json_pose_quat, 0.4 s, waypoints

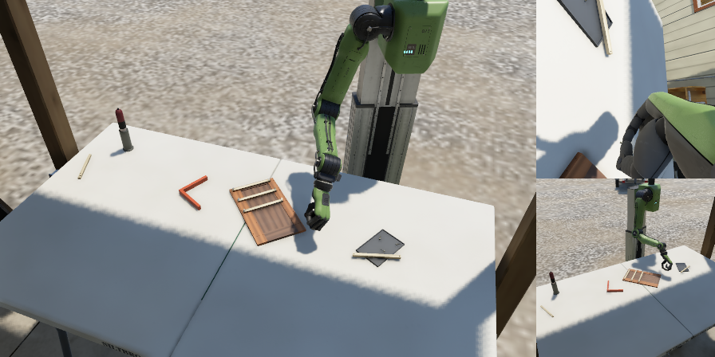R 500 -378 67, 4 -59 -81, 94 30 -17, 0, tips 18 39 106, 19 52 108, 7 43 69, -10 41 61. Base. Camera 1573 -523 1197, -76 1 -65, 2 100 -1
{"arm": {"position": [0.500, -0.378, 0.067], "rotation": [0.194, 0.539, 0.783, -0.242], "gripper": 0.000, "thumb": [0.018, 0.039, 0.106], "index": [0.019, 0.052, 0.108], "middle": [0.007, 0.043, 0.069], "ring": [-0.010, 0.041, 0.061]}, "base": [0.000, 0.000, 0.000]}

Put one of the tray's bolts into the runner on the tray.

{"arm": {"position": [0.533, -0.329, 0.067], "rotation": [0.290, 0.439, 0.821, -0.222], "thumb": [0.018, 0.041, 0.104], "index": [0.019, 0.050, 0.106], "ring": [-0.010, 0.041, 0.062]}}
